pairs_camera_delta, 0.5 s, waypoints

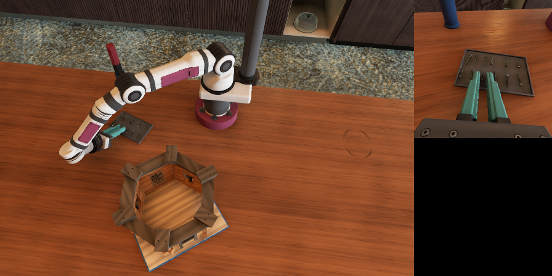R -335 -36 1104, 34 -33 88, 91 35 -22, 11. Camera 936, 0 -53 -85

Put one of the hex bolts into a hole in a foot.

position x=+0 y=+1 z=+3 rotation rx=-0.3 ry=-0.3 rz=+0.2 grip=-11
